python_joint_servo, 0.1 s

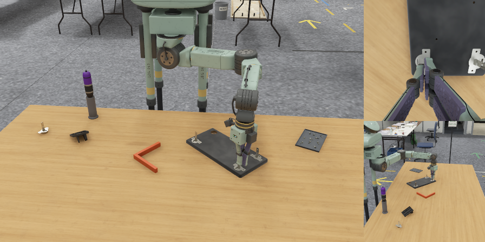R joints -72 94 91 81 -94 -90 -53, 729 313 52, 0 -1 -100, -70 71 0, 0. Torso joints 613. Base. Camera 1741 213 788, -86 -10 -50, -11 99 -1
arm.servo_j([-1.262, 1.641, 1.587, 1.407, -1.648, -1.569, -0.926])
arm.gripper.move(0.000)
torso.move(0.613)
base.move(0.000, 0.000, 0.000)

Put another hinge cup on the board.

arm.servo_j([-1.264, 1.639, 1.588, 1.410, -1.646, -1.566, -0.927])
arm.gripper.move(0.012)
